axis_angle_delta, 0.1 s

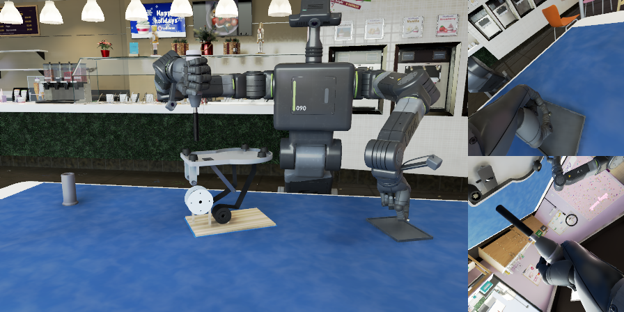R 679 -296 378, 100 2 -8, -3 99 -12, 0, tips 36 63 103, 20 35 71, 6 34 71, -9 30 66, -21 28 65. L 513 228 23, 5 15 -99, 94 -35 0, 0, tips 18 -39 106, 19 -52 109, 7 -45 63, -10 -43 56, -22 -42 51. Base. Camera 1491 -43 381, -97 -17 -20, -18 98 -1

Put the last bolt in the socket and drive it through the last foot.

right position: -0.9 2.6 2.3; rotation: 0.65 0.70 -0.29 2.8; thumb: -0.1 0.2 -0.1; index: 0.1 1.0 -1.7; middle: 0.0 0.9 -1.4; ring: -0.2 1.4 -1.2; little: -0.1 1.2 -1.8
left position: -0.4 0.8 0.1; rotation: 0.12 -0.05 0.99 14.6; gripper: 0.0; thumb: 0.0 -1.0 -0.4; index: 0.3 1.3 -1.1; middle: 0.0 0.0 0.0; ring: 0.0 0.0 0.0; little: 0.0 0.0 0.1
base: 0.0 0.0 0.0
